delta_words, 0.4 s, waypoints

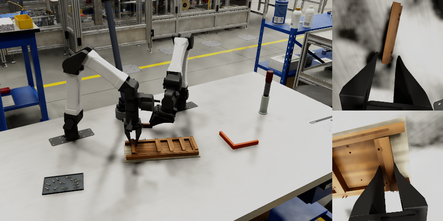R -119 831 1224, 2 99 -13, -99 0 -15, 21. L -53 848 1438, -34 94 -1, -4 -1 100, 34. Camera 873, 1 48 88, 100 -2 0

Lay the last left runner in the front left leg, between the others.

R down 6 tipnear 3 close 10 L down 6 tipaway 0 close 23
